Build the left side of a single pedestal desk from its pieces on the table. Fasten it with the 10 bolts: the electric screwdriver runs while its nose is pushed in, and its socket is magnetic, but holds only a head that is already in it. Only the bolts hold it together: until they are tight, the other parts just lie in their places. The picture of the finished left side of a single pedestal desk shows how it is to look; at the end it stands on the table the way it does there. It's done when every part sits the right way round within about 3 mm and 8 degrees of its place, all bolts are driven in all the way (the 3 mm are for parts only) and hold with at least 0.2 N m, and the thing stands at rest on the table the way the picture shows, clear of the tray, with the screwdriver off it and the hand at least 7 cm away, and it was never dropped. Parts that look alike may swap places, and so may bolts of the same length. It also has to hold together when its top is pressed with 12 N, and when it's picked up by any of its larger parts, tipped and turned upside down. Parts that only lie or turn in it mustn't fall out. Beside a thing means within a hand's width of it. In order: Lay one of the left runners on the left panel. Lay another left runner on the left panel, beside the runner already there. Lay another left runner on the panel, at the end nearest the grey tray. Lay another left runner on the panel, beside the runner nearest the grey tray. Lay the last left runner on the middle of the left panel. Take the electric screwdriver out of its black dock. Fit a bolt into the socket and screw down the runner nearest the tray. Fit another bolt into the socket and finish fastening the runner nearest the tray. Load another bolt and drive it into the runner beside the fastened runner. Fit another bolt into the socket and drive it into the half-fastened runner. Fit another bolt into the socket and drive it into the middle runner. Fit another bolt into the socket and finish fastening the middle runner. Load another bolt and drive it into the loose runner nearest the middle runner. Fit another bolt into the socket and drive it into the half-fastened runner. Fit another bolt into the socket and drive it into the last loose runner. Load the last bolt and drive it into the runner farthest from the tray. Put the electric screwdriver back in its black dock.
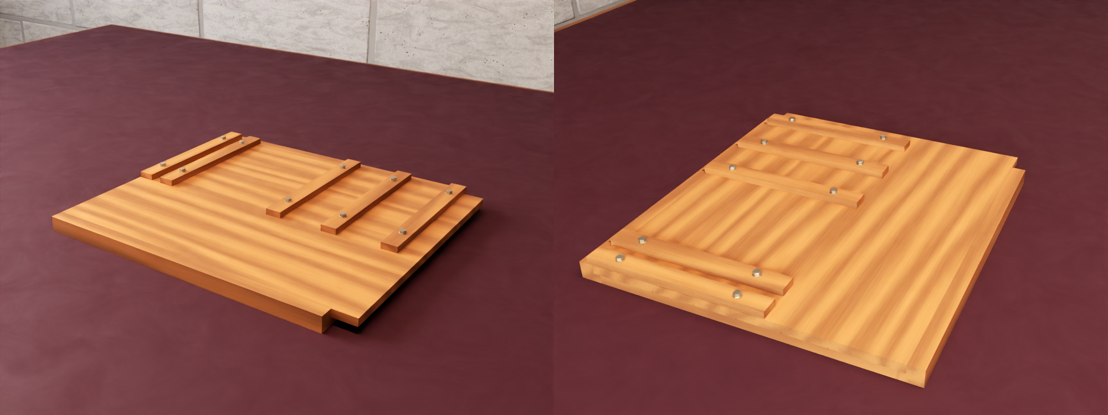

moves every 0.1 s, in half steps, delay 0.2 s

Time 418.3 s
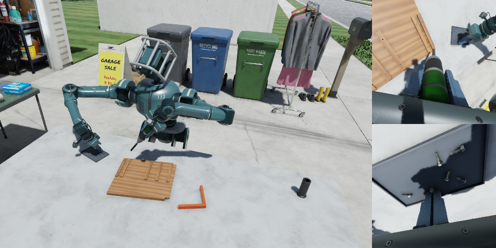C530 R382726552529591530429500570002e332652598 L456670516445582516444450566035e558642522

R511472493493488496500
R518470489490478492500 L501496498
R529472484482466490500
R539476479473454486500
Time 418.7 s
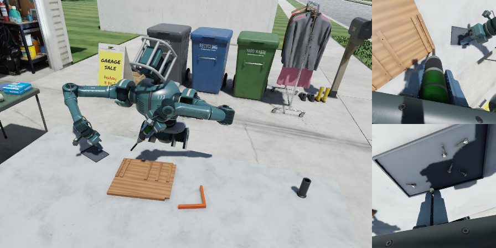C530 R384720551530591528423505563002e333650598 L456670516445582516444450566035e558642522

R543482474470448483500
R545488473468444483500
R548488472467442485500
R551486469464438488500e510492470
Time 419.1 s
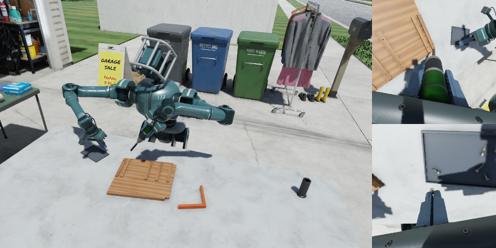C530 R393716546531593520407525528002e334650595 L456670516445582516444450566035e557642522

R551484469464438488500
R548486470465440490500
R548488470465440490500
R551486469465438492500
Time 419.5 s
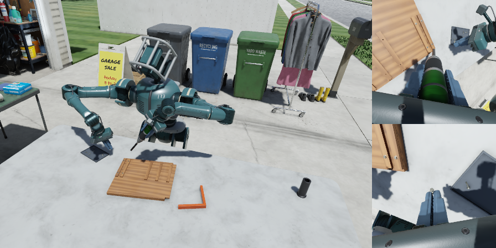C530 R404713540532594510408533477002e336649588 L456670516445582516444450566035e558642522

R551486469464438494500
R548488470465440498500e520494467
R546488469465442498500
R547486467466440501500
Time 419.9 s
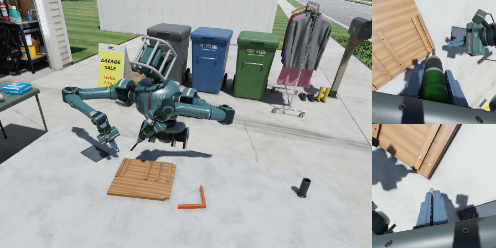C530 R414711533533594501431524432002e340649581 L456670516445582516444450566035e558642522

R548488470470448500500
R546492476475458500500
R540496482481470500500
R532496488487480502500
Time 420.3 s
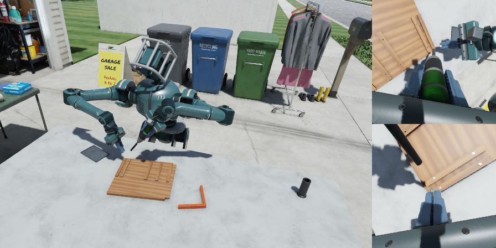C530 R424708527534594493463506407002e344649574 L456670516445582516444450566035e557643522

R524498491493490502500
R516498495498496499500
hold
R502500501
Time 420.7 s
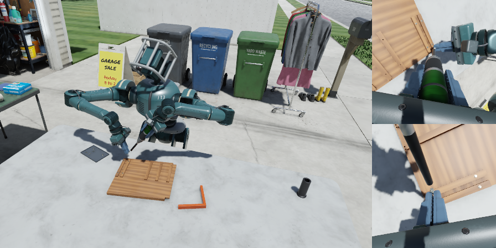C530 R430708525534593490472500404002e348649570 L456670516445582516444450566035e557643522

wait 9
R503496499e503490497
R505494498
R505494498
R504492499
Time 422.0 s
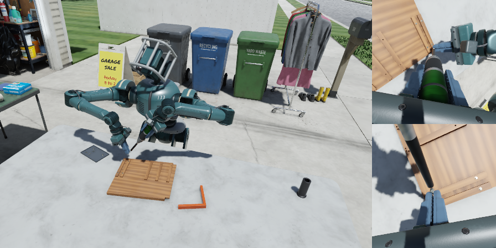C530 R430707525535593490472501404002e348647569 L456670516445582516444450566035e558642522

R504490499
R504492499
R503496499
R503496499 L500498500502498501500
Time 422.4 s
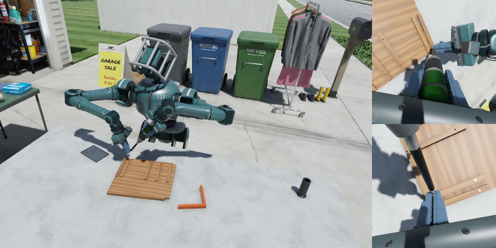C530 R431706525535593490472500404002e349647568 L456670516445582516444450566035e558642522

R503496499 L500498500505492498500
R503496499 L500500500512480496500
L500500500525462494500
L502502501537446491500
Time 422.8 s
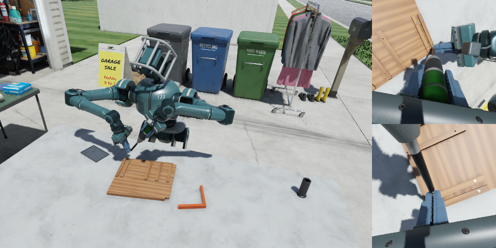C530 R432705524534593490472501404002e349647568 L456670516445582516440449562035e557642522

L500502500542440489500
R502498501 L500502500542438489500
L499500502542438489500e502482507
L501498503542438489500
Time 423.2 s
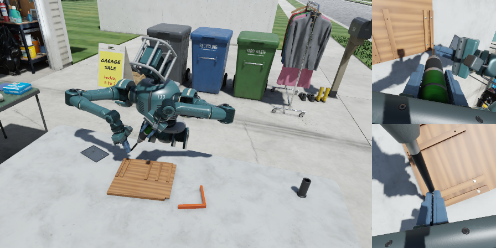C530 R432705524534593491472501404002e349646568 L456670516445582516420443519035e558640523

L501498503542438489500
L502500501540440488500
R500498500 L502498501537448491500
L502498501530458493500e502486507
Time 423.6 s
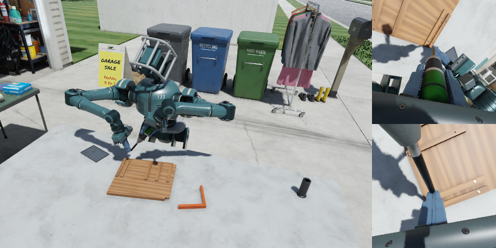C530 R432705524535593490472501404000e349646568 L457671516445582516419452465035e559637525

L500498500516476495500
L500498500
hold
hold
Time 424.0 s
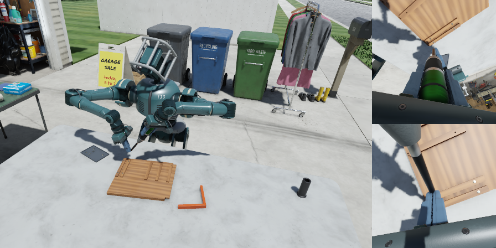C530 R432705524535593490472501404001e349646568 L457671516445582516429465439035e559635526

L500498500500500500500
hold
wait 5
R502500501500500500514
R502502501500500500510
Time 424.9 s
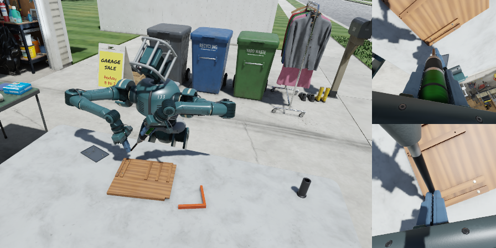C530 R432705524535593490472501404002e349646568 L457671516445582516429465439035e559635526

hold
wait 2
L502496501
L504492499
R500498500 L508488496498502499500
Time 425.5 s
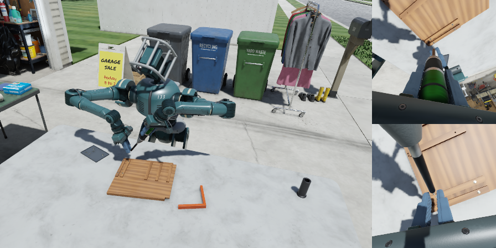C530 R432705524535593490472501404012e349646568 L457671516445582516429465439035e559635526

R498494499 L510484491495506496500
R497488501 L510484482489512490500
R499484502499500497500 L509488474483520482500
R510488497498500495500 L505492461477532473500
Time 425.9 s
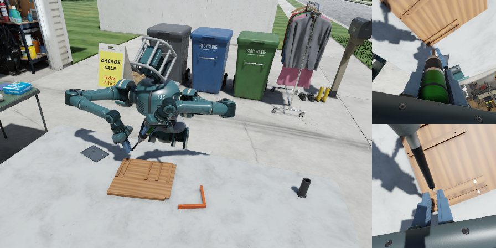C530 R432704524535593490472501404012e349646568 L459668515448584516426465442035e558633525

R525496489498500489488 L500498451474542466500
R546510482496500482500 L499504447472546463500
R566524474494500475500 L499508447473546461500e417468484
R579534468491500471500 L498510455478540465500
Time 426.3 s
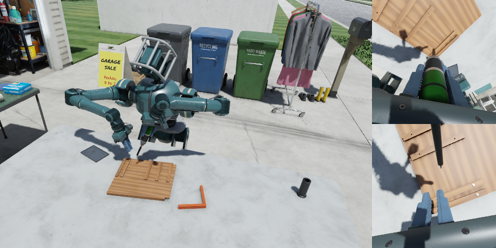C530 R436702523540591489472501404004e350648567 L460667506471595511408475469035e544628521

R583538467489500471500e528548467 L499512466484532471500
R578540470491500471500 L500512477490522480500
R568544475492502474500 L501512485496514488500
R550544479494502481500 L500510494498508495500
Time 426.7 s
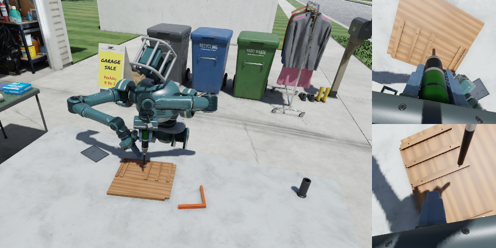C530 R452710516558580484472500404000e356658560 L459670497496600502400496497035e532623519

R533538484494500485500 L501504498
R520532490 L500500500
R508528496
R502522501
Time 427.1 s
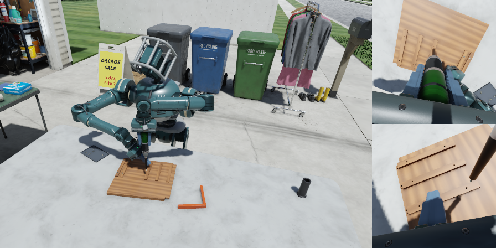C530 R462719512568571481472501404000e360668557 L459672496500600500400500502035e530624518

R500514500
R500510500
hold
R500512500
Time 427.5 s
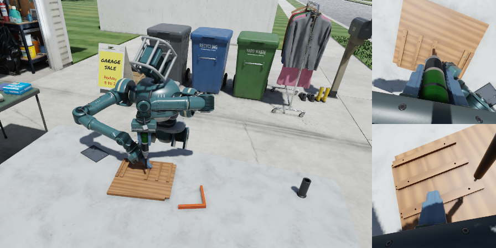C530 R463722512568571480472500404000e360669557 L459672496500600500400500502035e530624518

hold
hold
hold
hold
hold
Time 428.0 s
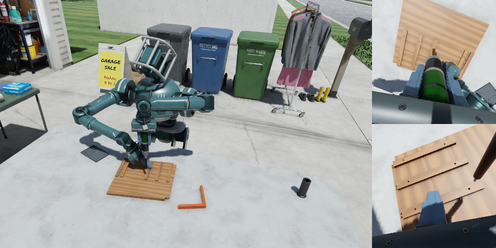C530 R463722512568570480472500404000e360669558 L459672496500600500400500502035e530624518

hold
hold
hold
hold
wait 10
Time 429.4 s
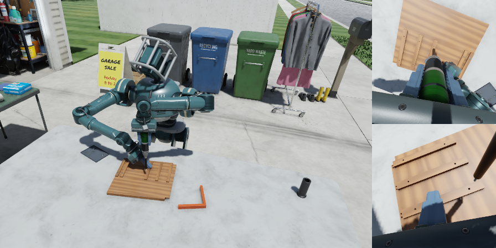C530 R463722512568570480472500404000e360669558 L459672496500600500400500502035e530624518

hold
hold
hold
hold
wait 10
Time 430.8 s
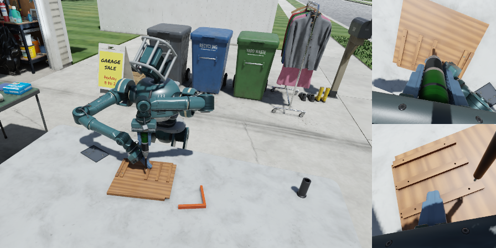C530 R463722512568570480472500404000e360669558 L459672496500600500400500502035e530624518

hold
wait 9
L500500500
L501508498
L501520498
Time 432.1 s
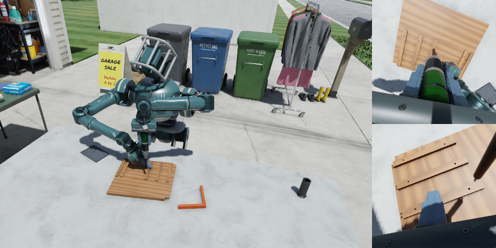C530 R463722512568570480472500404000e360669558 L459672496500600500400500502035e530624518

L501526498
L501526498
L501524498
L501520498
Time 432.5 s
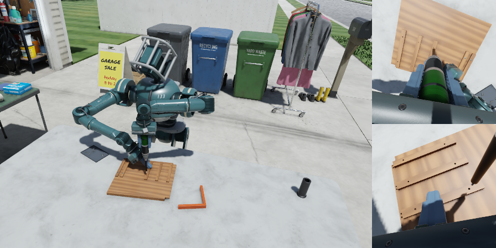C530 R463722512568570480472500404000e360669558 L459677496500600500400500502035e531626517

L499512497
L498506499
L500504500
hold
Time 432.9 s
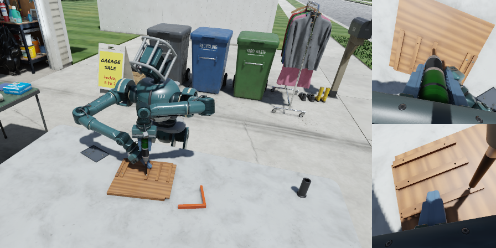C530 R463722512568570480472500404000e360669558 L459680495500600500400500502035e531628516

L500500500
hold
hold
L501500498
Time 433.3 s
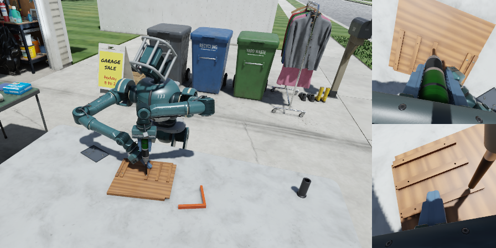C530 R463722512568570480472500404000e360669558 L459681496500600500400500502035e531628516

hold
L502500501
L500500500
hold
L499500497
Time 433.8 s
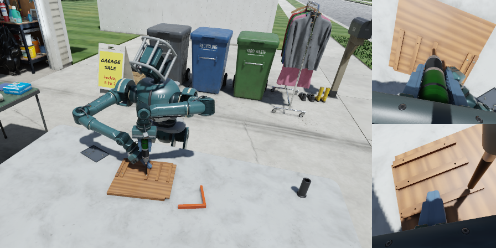C530 R463722512568570480472500404000e360669558 L459681496500600500400500502035e531628516

L501500498
hold
hold
hold
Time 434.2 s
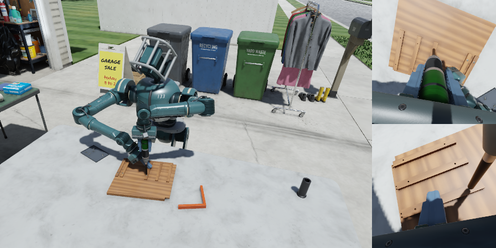C530 R463722512568570480472500404000e360669558 L459681496500600500400500502035e531628516

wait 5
L500500500
L500502500
L501504498
L501504498
L500504500
hold
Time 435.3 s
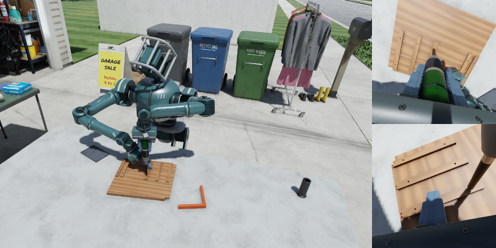C530 R463722512568570480472500404000e360669558 L459682496500600500400500502035e531629516

L500500500
L501502498
hold
L501506498
R500512500502500501500 L501510498
L501510498
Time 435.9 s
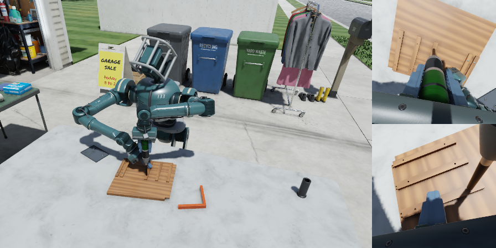C530 R463722512568570480472500404000e360669558 L459683496500600500400500502035e531629516

L501510498
hold
hold
hold
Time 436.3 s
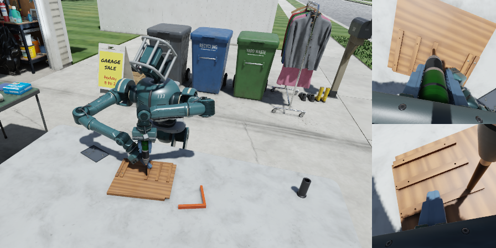C530 R463722512569570480472500404000e360670558 L459683496500600500400500502035e531629516

hold
hold
hold
hold
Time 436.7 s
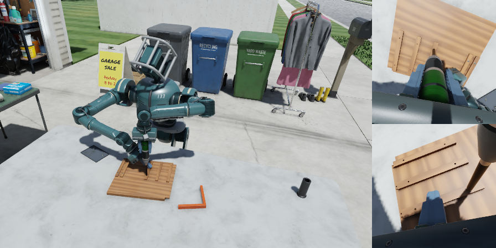C530 R463722512569570480472500404000e360670558 L459683496500600500400500502035e531629516

L498508499
hold
hold
R497512501 L501508498
